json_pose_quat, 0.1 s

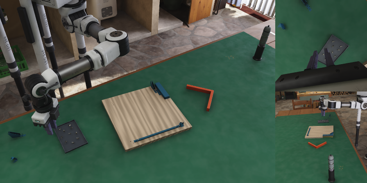R 463 -485 75, 1 1 -100, -24 97 0, 22. Base. Camera 1080 -940 896, -34 66 -67, 89 46 0
{"arm": {"position": [0.463, -0.485, 0.075], "rotation": [0.005, -0.119, 0.993, 0.002], "gripper": 0.022}, "base": [0.000, 0.000, 0.000]}

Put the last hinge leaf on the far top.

{"arm": {"position": [0.414, -0.507, 0.075], "rotation": [0.001, -0.192, 0.981, 0.001]}}
